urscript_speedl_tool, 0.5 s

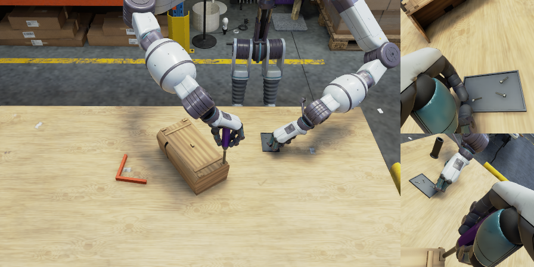R 102 1013 905, -3 100 -1, 99 4 16, 19, tips 22 37 153, 33 75 154, 8 78 154. L 366 1237 1078, 0 99 16, 93 -6 37, 0, tips 24 -43 133, 27 -73 135, 9 -54 93. Base. Camera 1260, 1 73 68, 100 -1 0

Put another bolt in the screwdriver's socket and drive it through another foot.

speedl(in_tool([0.016, 0.020, 0.001, 0.16, -0.13, 0.01]), a=5) # right
rq_move(246) # right
set_thumb([0.000, 0.000, 0.000]) # right
set_index([0.000, 0.000, 0.000]) # right
set_middle([0.000, 0.000, 0.000]) # right
speedl(in_tool([0.029, -0.020, 0.024, 0.00, 0.00, 0.00]), a=5) # left
rq_move(255) # left
set_thumb([0.000, 0.000, 0.000]) # left
set_index([0.000, 0.000, 0.000]) # left
set_middle([0.000, 0.000, 0.000]) # left
set_base([0.000, 0.000, 0.000])
